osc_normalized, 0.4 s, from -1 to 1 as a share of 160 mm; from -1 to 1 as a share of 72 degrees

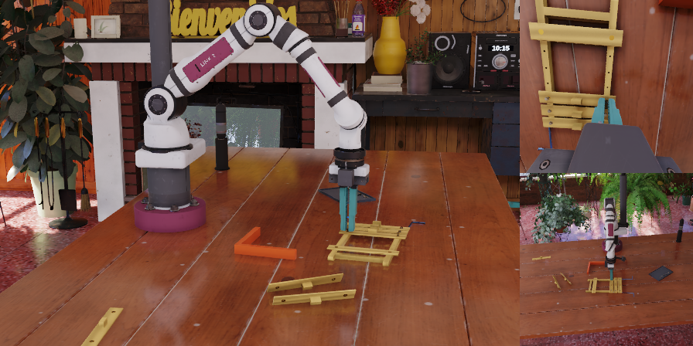R 427 -45 27, -1 0 -100, -99 14 1, 6. Camera 556 -1611 514, -20 95 -23, 98 20 -1

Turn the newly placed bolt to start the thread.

[0.000, 0.000, 0.000, -0.002, -0.001, -0.664, 0.90]
